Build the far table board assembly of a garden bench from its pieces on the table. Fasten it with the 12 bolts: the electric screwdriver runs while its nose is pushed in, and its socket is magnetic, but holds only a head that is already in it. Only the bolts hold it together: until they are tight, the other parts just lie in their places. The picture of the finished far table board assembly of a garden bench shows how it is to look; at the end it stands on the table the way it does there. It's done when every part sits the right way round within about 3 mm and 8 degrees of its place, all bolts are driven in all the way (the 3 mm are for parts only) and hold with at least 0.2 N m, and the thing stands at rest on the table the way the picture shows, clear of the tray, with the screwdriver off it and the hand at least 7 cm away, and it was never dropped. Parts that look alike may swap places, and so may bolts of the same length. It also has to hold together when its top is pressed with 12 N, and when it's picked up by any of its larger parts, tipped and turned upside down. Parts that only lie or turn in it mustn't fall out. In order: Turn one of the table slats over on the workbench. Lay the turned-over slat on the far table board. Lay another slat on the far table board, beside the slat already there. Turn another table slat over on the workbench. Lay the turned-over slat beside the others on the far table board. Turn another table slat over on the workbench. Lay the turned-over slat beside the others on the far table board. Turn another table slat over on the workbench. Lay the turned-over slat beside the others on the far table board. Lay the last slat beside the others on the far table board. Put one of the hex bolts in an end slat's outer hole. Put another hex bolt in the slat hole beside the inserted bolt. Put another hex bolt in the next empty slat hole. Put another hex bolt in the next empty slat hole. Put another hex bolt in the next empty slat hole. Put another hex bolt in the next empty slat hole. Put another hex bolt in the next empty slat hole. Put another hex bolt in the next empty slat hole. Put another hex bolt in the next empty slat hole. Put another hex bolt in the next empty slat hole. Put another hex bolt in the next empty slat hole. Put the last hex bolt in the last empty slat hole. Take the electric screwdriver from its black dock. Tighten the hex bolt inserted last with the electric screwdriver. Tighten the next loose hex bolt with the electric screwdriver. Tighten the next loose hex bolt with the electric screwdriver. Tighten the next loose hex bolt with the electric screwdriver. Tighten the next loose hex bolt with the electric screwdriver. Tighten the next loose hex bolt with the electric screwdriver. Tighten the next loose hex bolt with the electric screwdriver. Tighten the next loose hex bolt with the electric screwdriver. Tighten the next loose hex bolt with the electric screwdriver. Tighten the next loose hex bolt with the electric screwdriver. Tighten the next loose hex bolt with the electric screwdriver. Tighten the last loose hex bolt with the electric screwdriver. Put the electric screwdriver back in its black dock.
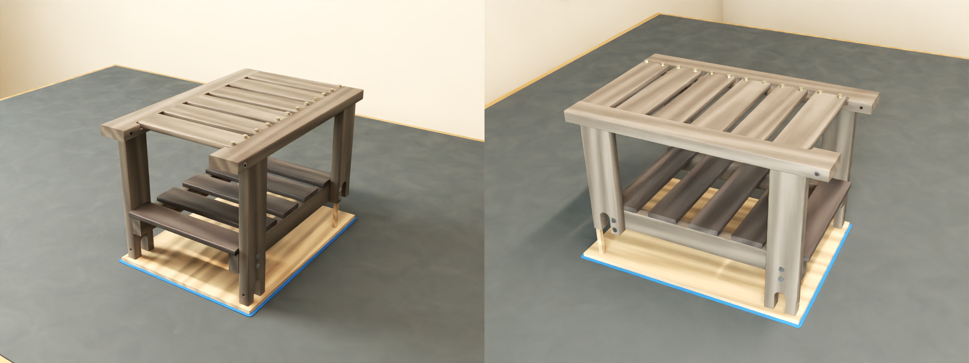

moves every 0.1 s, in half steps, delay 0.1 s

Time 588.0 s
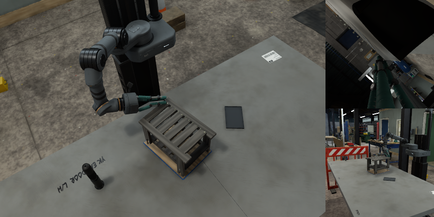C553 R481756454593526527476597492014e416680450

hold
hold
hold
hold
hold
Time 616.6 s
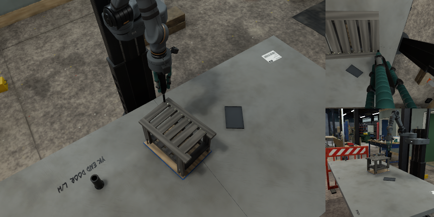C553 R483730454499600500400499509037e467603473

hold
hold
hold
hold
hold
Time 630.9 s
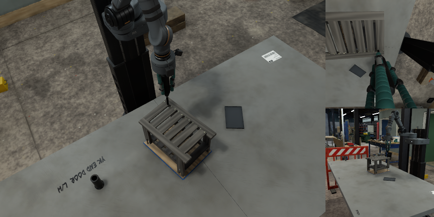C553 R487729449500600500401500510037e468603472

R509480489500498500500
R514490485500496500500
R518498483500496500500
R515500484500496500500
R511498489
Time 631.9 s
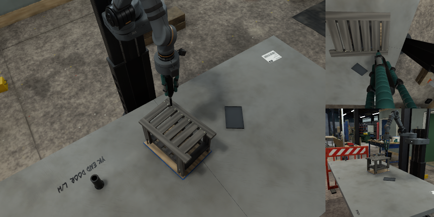C553 R491726445500600499400500507037e469604471

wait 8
R500498500
R500500500
R499504502
R500506503
R500508503
R500506500
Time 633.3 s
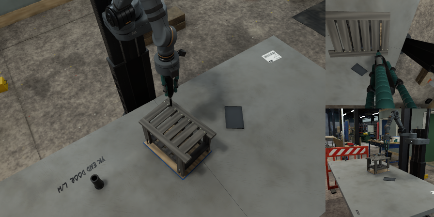C553 R491728445500600499400500507037e470605470

R500506500
R499508502
hold
hold
hold
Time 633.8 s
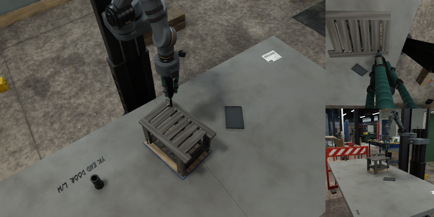C553 R491729445500600499400500507037e470605470

R500504500
hold
R499506502
hold
hold
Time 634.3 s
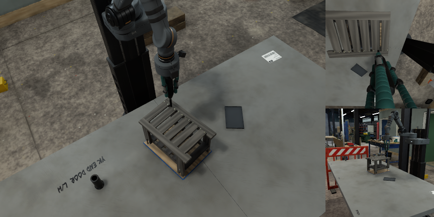C553 R491729445500600499400500507037e471605470

hold
R500506500
hold
hold
hold
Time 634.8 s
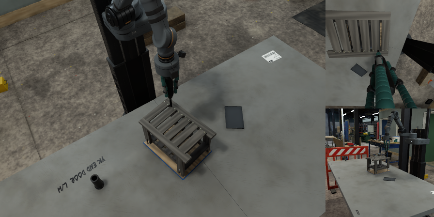C553 R491729445500600499400500507037e471606470

hold
hold
hold
hold
hold
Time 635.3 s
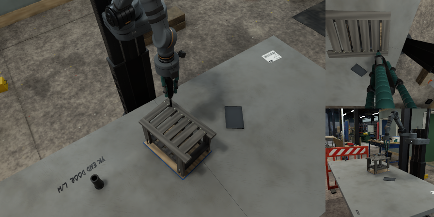C553 R491729445500600499400500507037e471606470

hold
R500506500
hold
R500508500
hold
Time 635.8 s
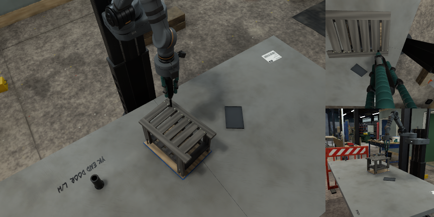C553 R491730445500600499400500507037e471606469

hold
R500506500
R500508500502502501500
hold
hold
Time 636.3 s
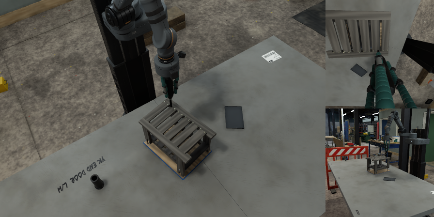C553 R491730445500600500400500508037e471606469

hold
hold
R499508502500502500500
hold
R500508500
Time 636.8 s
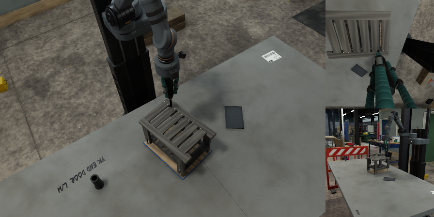C553 R491730445500600499400500509037e471606469

hold
R500508500
hold
hold
R500508500
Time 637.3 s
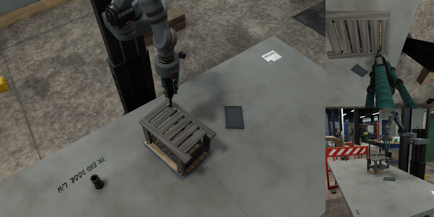C553 R491730445500600499400500509037e471606469

hold
R500508500501502498500
hold
hold
R502508501502500501500
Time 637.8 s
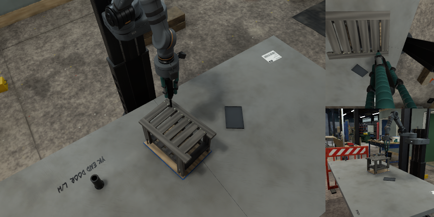C553 R491731445501600499400501509037e471606469

hold
hold
hold
R500508500
R500508500500502500500
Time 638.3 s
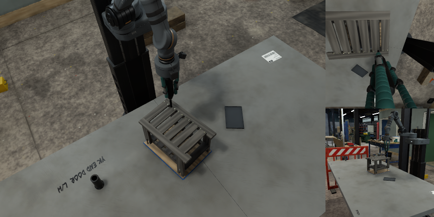C553 R491731445500600499400500509037e471606469

hold
hold
R500508500
hold
R500508500
